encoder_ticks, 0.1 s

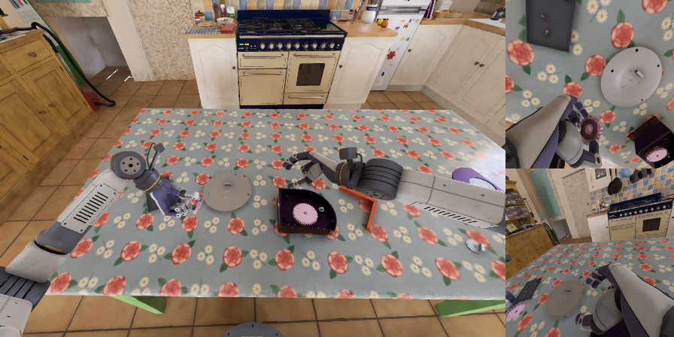R joints 68 66 -85 124 46 -25 94, 502 -108 958, 2 77 -64, 100 2 5, 57, tips 15 11 124, 24 83 125, 6 83 125, -9 40 66, -21 39 59. L joints 26 45 -26 105 84 -93 115, 456 164 869, -18 -93 -33, -6 -32 95, 30, tips 15 -16 110, 16 -78 111, 6 -45 63, -10 -42 56, -22 -41 51. Torso joints 669. Base. Camera 130 0 1380, 68 0 -73, 0 -100 0
2818,2804,1084,3464,2567,1768,3113,57,15,11,124,24,83,125,6,83,125,-9,40,66,-21,39,59,2345,2558,1748,3246,3007,993,3356,30,15,-16,110,16,-78,111,6,-45,63,-10,-42,56,-22,-41,51,669,0,0,2048

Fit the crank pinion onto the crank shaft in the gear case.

2674,2719,1171,3437,2375,1800,3275,62,15,8,124,24,85,125,6,85,125,-9,40,65,-21,39,60,2313,2492,1794,3188,3087,1060,3342,16,15,-25,107,17,-70,109,6,-45,63,-10,-43,56,-21,-42,52,669,0,0,2048
